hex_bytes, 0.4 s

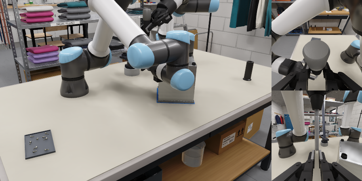R 54 304 1017, -37 6 93, 93 0 37, 10. L 50 154 1045, -66 57 -49, -59 0 80, 29. Camera 521, 0 39 92, 100 0 0

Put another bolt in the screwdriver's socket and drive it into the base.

7E57DB7B77F37F8813E1F8327FD7B1800800800C78
